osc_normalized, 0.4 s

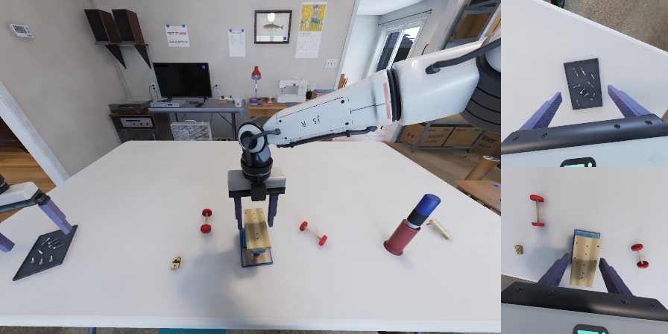R 467 -13 108, -1 0 -100, 11 -99 0, 74. L 457 615 59, 0 0 -100, -46 89 -1, 114. Base. Camera 159 0 490, 84 0 -54, 0 -100 0

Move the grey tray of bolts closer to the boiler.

[0.006, -0.044, 0.224, 0.000, 0.000, -0.013, -0.15, 0.000, 0.000, 0.000, 0.000, 0.000, 0.000, -0.78, 0.000, 0.000, 0.000]
